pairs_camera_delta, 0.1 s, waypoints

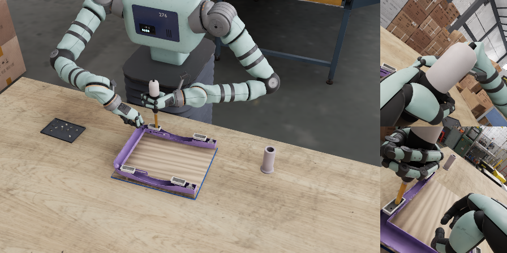R -200 -1 1574, 8 63 77, 91 27 -31, 2, tips 15 29 91, 15 50 92, 5 36 62. L -173 -109 1600, -93 -25 27, 37 -63 69, 0, tips 13 -31 102, 17 -37 103, 3 -36 101. Base. Camera 1132, 1 -77 -64

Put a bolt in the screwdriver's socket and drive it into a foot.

R: position x=-33 y=-2 z=+7 rotation rx=+0.1 ry=-0.6 rz=-0.4 grip=-1 thumb thumb_x=+0 thumb_y=+0 thumb_z=+0 index index_x=+0 index_y=-1 index_z=-1 middle middle_x=+0 middle_y=+0 middle_z=+0 | L: position x=+0 y=+3 z=+2 rotation rx=+0.4 ry=+0.4 rz=-0.1 thumb thumb_x=+6 thumb_y=-17 thumb_z=-6 index index_x=-3 index_y=+23 index_z=-16 middle middle_x=+0 middle_y=+0 middle_z=+0 | base forward=+1 left=+0 turn_left=+0.0
